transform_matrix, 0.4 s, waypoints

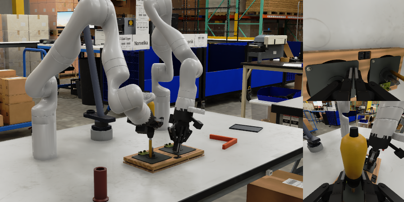R 422 -110 916, -44 77 -47, 87 50 1, 31. L 439 26 812, 0 -26 -97, 0 -97 26, 4. Camera 1469 -1156 1275, -69 70 -18, 71 71 1
right matrix: -0.240 0.865 -0.440 0.422 0.399 0.501 0.768 -0.110 0.885 0.009 -0.466 0.916; gripper: 0.031
left matrix: 1.000 -0.002 0.005 0.439 -0.001 -0.966 -0.260 0.026 0.005 0.260 -0.965 0.812; gripper: 0.004

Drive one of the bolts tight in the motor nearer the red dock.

right matrix: -0.237 0.867 -0.439 0.422 0.413 0.499 0.762 -0.111 0.879 -0.001 -0.476 0.910; gripper: 0.000
left matrix: 1.000 -0.002 0.002 0.437 -0.002 -0.966 -0.258 0.027 0.002 0.258 -0.966 0.806; gripper: 0.007
